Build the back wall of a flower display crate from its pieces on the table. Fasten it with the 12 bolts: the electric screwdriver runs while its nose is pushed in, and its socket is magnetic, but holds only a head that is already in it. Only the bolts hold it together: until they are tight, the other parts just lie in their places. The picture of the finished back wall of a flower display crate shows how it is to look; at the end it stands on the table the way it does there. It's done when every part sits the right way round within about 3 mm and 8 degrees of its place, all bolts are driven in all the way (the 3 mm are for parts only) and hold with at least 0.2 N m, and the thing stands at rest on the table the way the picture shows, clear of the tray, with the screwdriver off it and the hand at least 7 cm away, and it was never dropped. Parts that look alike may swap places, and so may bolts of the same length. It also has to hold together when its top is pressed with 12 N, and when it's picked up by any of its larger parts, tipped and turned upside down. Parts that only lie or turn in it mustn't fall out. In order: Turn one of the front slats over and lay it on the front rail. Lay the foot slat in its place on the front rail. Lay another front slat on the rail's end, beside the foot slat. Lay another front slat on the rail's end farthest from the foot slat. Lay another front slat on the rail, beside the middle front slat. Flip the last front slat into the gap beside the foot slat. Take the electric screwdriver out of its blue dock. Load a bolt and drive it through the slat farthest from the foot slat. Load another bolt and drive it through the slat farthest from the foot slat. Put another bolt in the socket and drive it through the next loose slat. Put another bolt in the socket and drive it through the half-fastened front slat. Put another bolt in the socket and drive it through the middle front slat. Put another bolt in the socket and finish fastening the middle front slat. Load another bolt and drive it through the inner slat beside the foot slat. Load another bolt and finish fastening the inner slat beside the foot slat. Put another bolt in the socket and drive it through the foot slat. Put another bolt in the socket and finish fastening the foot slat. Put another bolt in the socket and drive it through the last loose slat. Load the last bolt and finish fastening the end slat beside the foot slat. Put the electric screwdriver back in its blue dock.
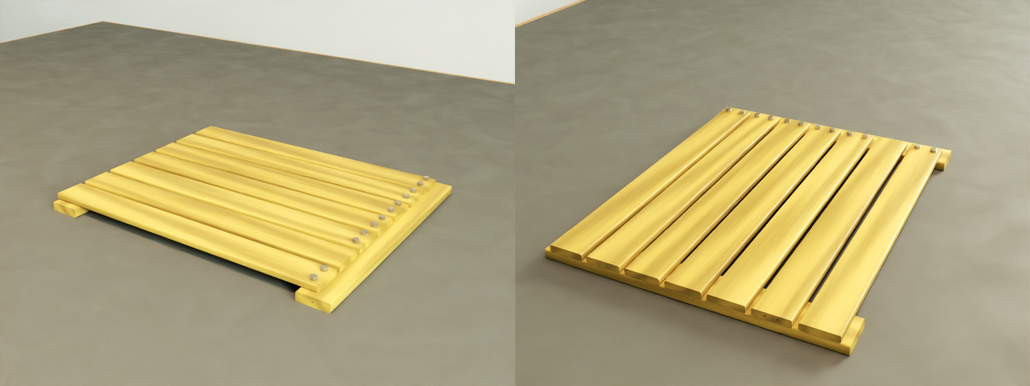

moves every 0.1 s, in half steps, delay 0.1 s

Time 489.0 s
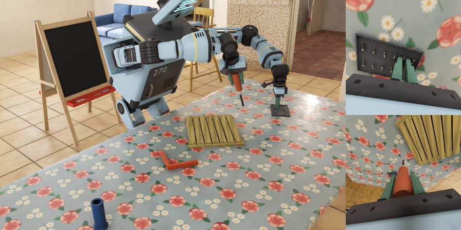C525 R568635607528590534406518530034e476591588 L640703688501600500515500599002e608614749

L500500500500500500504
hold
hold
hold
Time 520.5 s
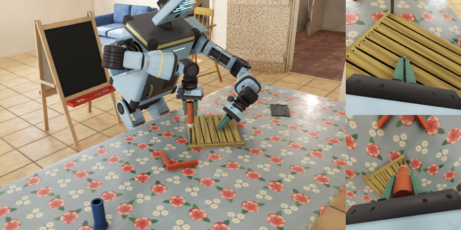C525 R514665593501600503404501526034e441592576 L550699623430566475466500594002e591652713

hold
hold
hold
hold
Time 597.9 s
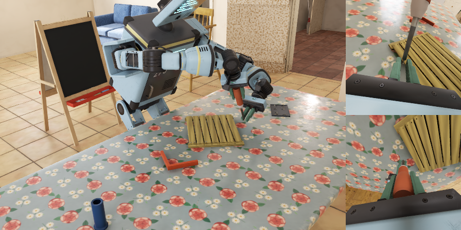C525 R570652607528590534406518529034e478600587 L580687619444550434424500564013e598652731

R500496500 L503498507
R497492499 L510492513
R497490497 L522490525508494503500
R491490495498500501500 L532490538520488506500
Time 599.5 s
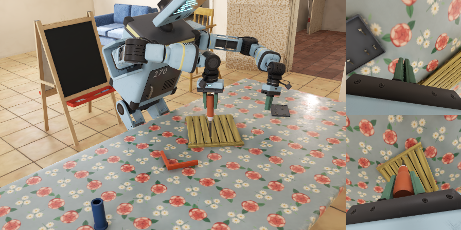C525 R536660595501600502404500526034e462588582 L621693660485597482435476428003e608626744

R500504500 L555516555536436487500
L544524546527448488500
L531524530517464490500
L517524519510480493500
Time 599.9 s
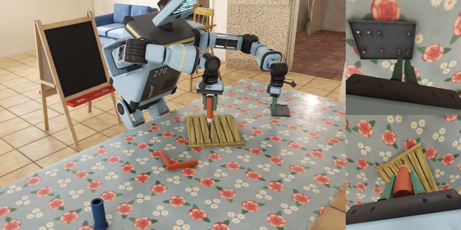C525 R536661595501600502404500526034e462588582 L632698670497600498467498406007e608625742

L508522508505492498500
L503516501
L500510500
hold
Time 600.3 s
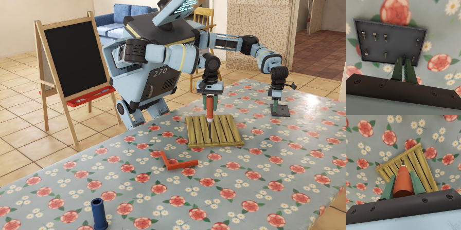C525 R536661595501600502404500526034e462588582 L633701671498600501471500404007e608626741

hold
hold
hold
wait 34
L500500500500498500500
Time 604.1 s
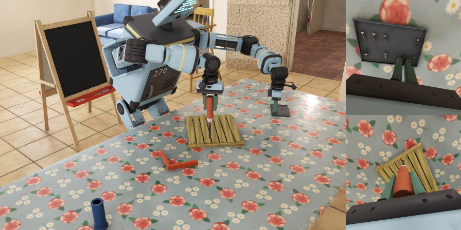C525 R536661595501600502404500526034e462588582 L633701671498600501470500405007e607626741

R501498497 L500500500500494500500
R499498494 L500502500500490500500
R498500495 L500502500500492500500
R498500496 L500504500
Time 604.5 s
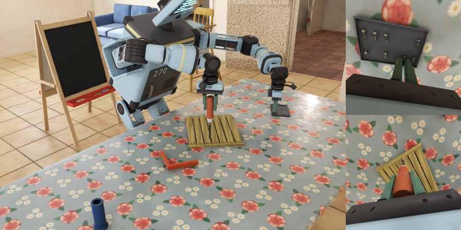C525 R536661594501600502404500526034e462588582 L633702671498600501475500403007e607626741

R499502498 L499506498
R499502498 L500508500
R500504500 L500506500
R500504500 L500504500
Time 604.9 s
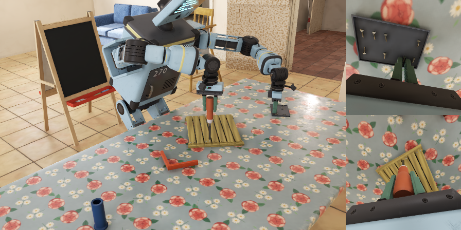C525 R536661594501600502404500526034e462589582 L633703671498600501476500403007e607627741

R500504500
R500504500 L500500500500500500497
R500504500 L500500500
R500504500
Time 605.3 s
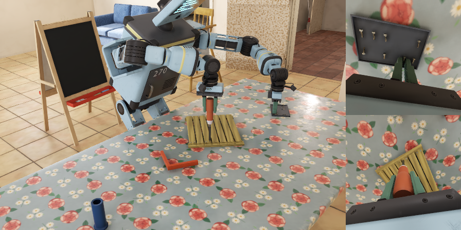C525 R536663594501600502404500526034e462589582 L633703671498600501476500403007e607627741

R500502500
R500500500
L500500500500500500504
hold
hold
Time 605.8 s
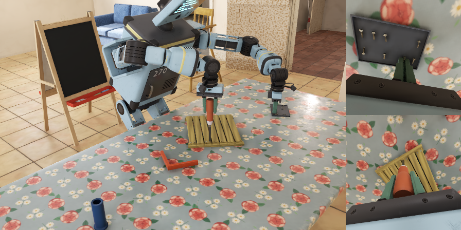C525 R536663594501600502404500526034e462590582 L633703671498600501476500403003e607627741

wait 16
R500500500 L500500500500500500497
R500504500
R500508500
R500512500 L500500500500500500509
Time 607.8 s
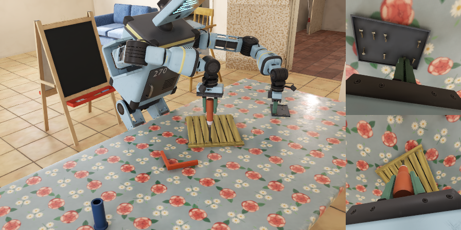C525 R536663594501600502404500526034e462590581 L633703671498600501476500403002e607627741

R500512500
hold
R500510500 L500498500
L500492500
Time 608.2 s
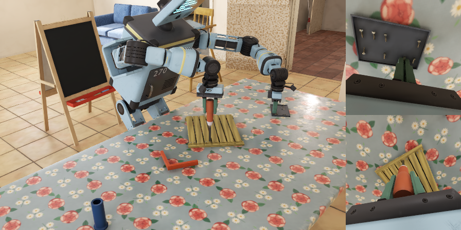C525 R536664594501600502404500526034e462590582 L632703671498600501476500403002e607627741

L499484498
L495474493500504500500
L485470487498514501500
L468474477495528502500
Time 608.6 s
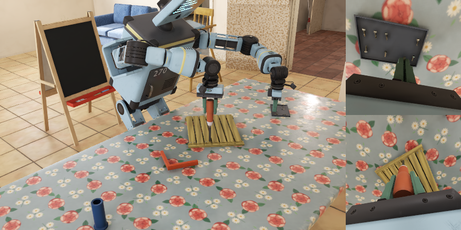C525 R536664594501600502404500526034e462590582 L632700670499600501474500403002e608626741

R498510501 L447482464491542504500
L431490452487554506500
L420496443485562506500e499500478
L414500439485568505500
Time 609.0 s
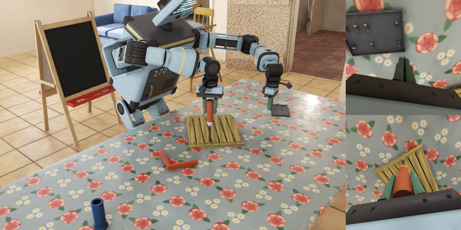C525 R536664594501600502404501526034e462590581 L619695662494600494442492419002e608625739

L414498438482568504500
L414500439481568502500
R500510500 L415498441480568500500
L413500442478566499500
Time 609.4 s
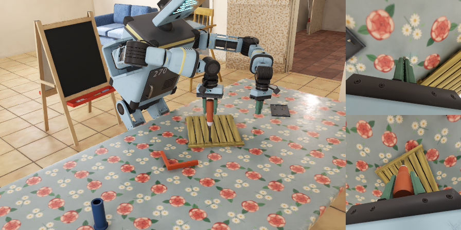C525 R536664594501600502404500526034e462590581 L600695649488598486410483460002e606627732

L411500443477566497500
L413498442476566495500e491508460
L415498441475566493500
L416498443474564492500
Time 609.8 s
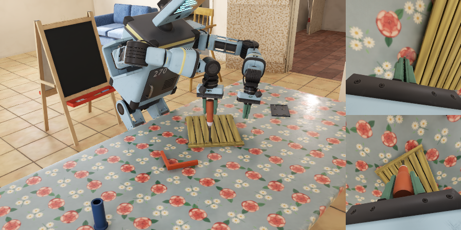C525 R536665594501600502404500526034e462591581 L580695637481595477402483512002e604630723

L419498444474562492500
R500510500 L425502448475556493500
L439506457480544494500
L458512470484530494500
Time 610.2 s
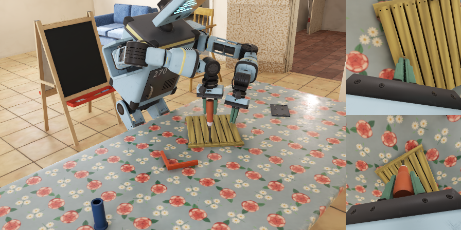C525 R536665594501600502404500526034e462591581 L563695625474592469417495555002e600634714

L475516483490518498500
L490520493497508499500
L499518498
L500514500500500500500
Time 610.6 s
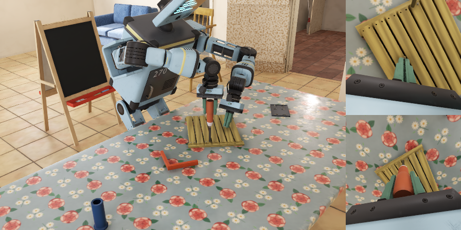C525 R536665594501600502404500526034e462591581 L559698622473591468424500565002e599636712

L500508500
R500510500
hold
hold
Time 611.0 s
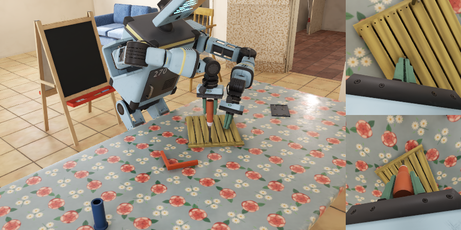C525 R536665594501600502404500526034e462591581 L558699622473590467424500565002e598637712

R500510500
hold
hold
R498510501
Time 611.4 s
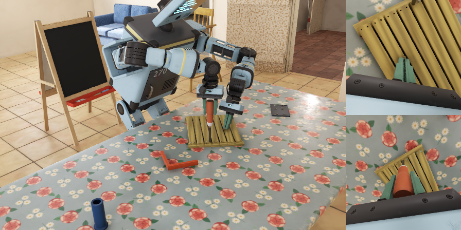C525 R536665594501600502404500526034e462591581 L558699622473590467424500565002e598637712

hold
R499510498
hold
hold
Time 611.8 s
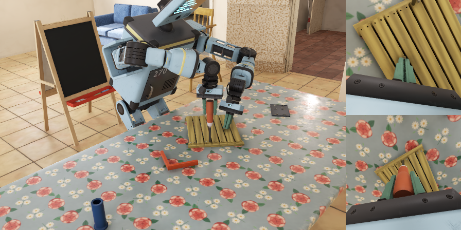C525 R536665594501600502404500526034e462591581 L558699622473590467424500565002e598637712

hold
hold
hold
hold
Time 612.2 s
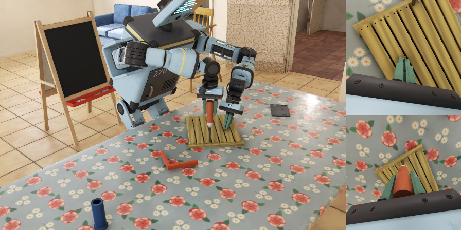C525 R536665594501600502404500526034e462591581 L558699622473590467424500565002e598637712

hold
hold
hold
hold
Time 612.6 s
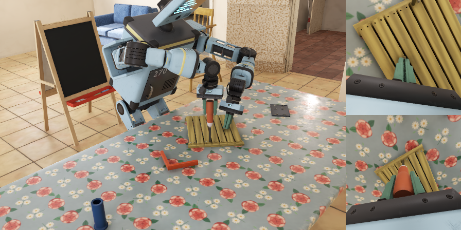C525 R536665594501600502404500526034e462591581 L558699622473590467424500565002e598637712

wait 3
R500502500
R500490500
R500480500
R500472500
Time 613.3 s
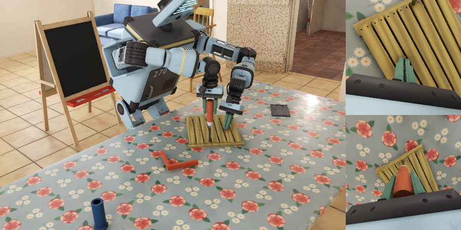C525 R536664594501600502404500526034e462590581 L558699622472590467424500565002e599637712

R500470500
R500476500
R505474502502500499500 L502500499
R513468505503500497500e502484505 L502494499
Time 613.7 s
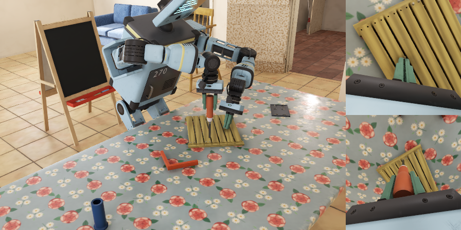C525 R536658594501600503404500526034e461588582 L559699622472590467424500565002e599637712

R529464511508500492500 L510482498493500505500
R546464519514500487500 L521472497485500511500
R561472525520500485500 L540472496475500522500
R578474529522500481500 L557468490464500531500
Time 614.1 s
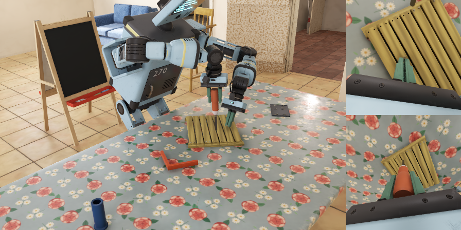C525 R546650597510599512404506527034e465588583 L563694621465584458424500565002e601637718

R584476533524500481500 L568470490457500536500
R582478532523500479500 L570470491457500536500
R571482528520500480500 L559476494465498529500
R556490523518500486500 L540484496474498520500
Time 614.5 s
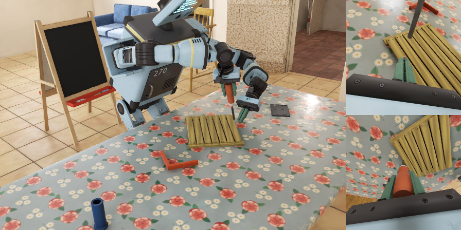C525 R561646603522594527405514528034e472592585 L576689620448560439424500565002e601645728

R537496519511500491500 L521490497484500514500
R520502511
R509502505501500497500
L499500498
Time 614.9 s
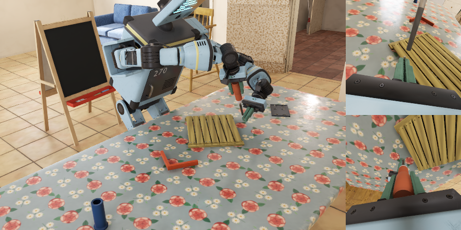C525 R569646607527590534406518529034e477596587 L580687619444549434424500564002e599651731

hold
L500500500
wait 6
R500498500502500499500
hold
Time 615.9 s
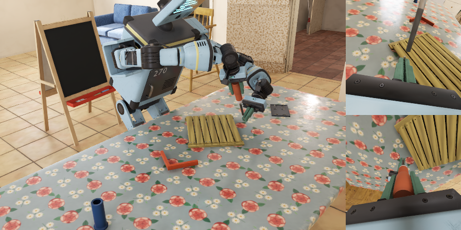C525 R569646607528590534406518529034e477596587 L580687619444550434424500564002e599651731

hold
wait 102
R499502498
R501510497
R503514497
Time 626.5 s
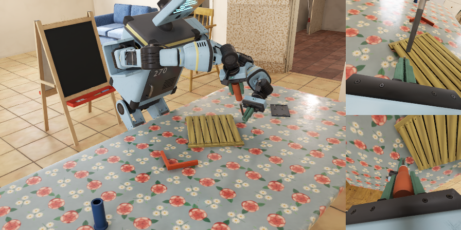C525 R569647607528590534406518529034e477597586 L580687619444550434424500564002e599651731

R504514498
R503510501
R502506504 L500498500
R502504504
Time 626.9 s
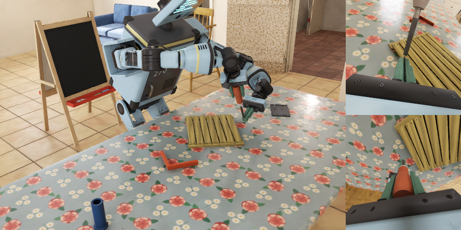C525 R570650607528590534406518529034e478598587 L580687619444550434424500564002e599651731

R502506504
R504510505
R505514507
R503516507 L500496500498500501509
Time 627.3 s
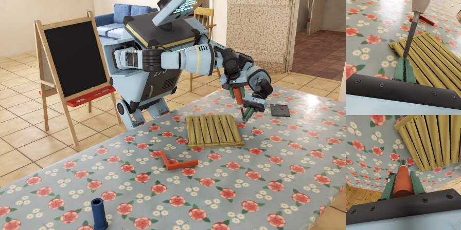C525 R570652607528590534406518529034e478599587 L580687620444550434424500564002e599651731

L497494499
R502508504 L497492497498500501500
R503506501
R503506501
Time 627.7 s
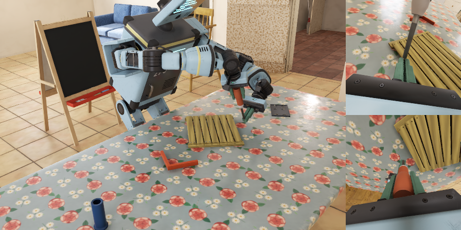C525 R571652608528590534406518529034e478600587 L580688620444551434423500564003e599651731

R501508502 L496492495
R497504499 L497492497
R497496499 L497492497
R497494499
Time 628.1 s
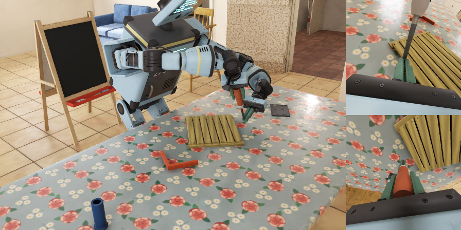C525 R570652607528590535406518529034e478600587 L580687620444550434423500564003e599651731

hold
hold
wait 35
L499498498498500501514
L499498498498500501510
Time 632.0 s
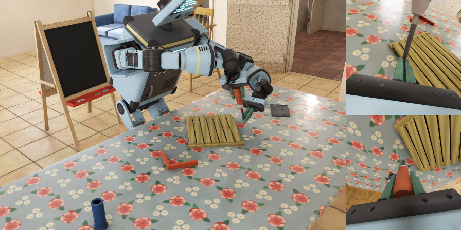C525 R570652607528590534406518529034e478599587 L580687619444550434424500564002e599651731

hold
hold
R500496500 L502500505
R499494498 L507494510
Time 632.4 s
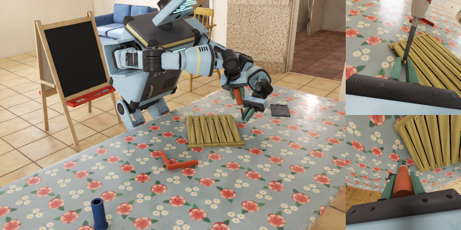C525 R570652608528590534406518529034e478599587 L580686619444549433424500564012e599651731

R496492495498502501500 L516492521505498502500
R490488493 L528492534515492504500
R477492488493500505500 L541496549527484508500
R460498483487500510500e481472495 L553502560542474512500
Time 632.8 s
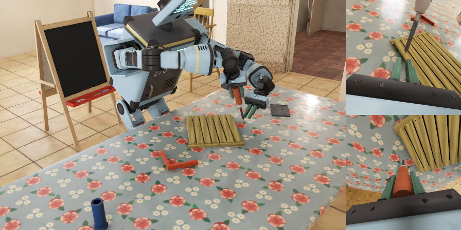C525 R569651606527590533406517530034e477598586 L585685625446553435421494561012e600649734

R438504473481500517500 L558510568553462516497e525444537
R417510465475500522500e464462494 L563512573560454517509
R407526462470500526500 L561526580565450517497e520460531
R421508465472500521500 L568506575560446513497
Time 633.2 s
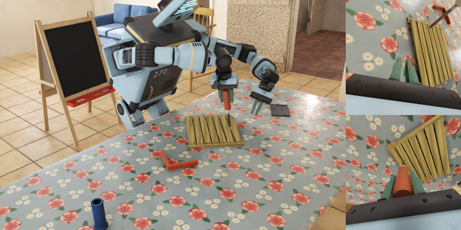C525 R551654599511598514404507527034e469590585 L599688642458575449410462520002e606636744

R438518473479500518500 L567512578559440509500
R458530484487500515500 L563524579557438505500
R479518492492500508500 L565514578553434501500
R493512499 L565514578552432499500
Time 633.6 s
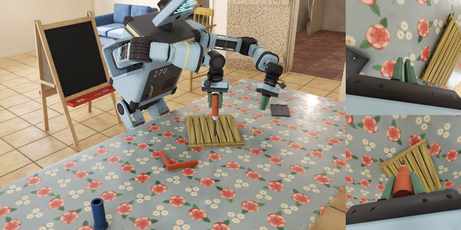C525 R541659595501600503404500527034e466587584 L614691658474591467416462461007e607627749

R498508501 L565512578548430494500
L567512578543428490500
L563512573538432488500e501478508
L552518564532442488500
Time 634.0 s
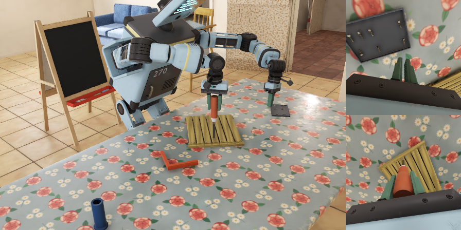C525 R541660595501600503404500527034e466588584 L627694673490599487444483419007e608624752

L539522548524456490500
L524526531514472492500
L513526514507486495500
L505522507
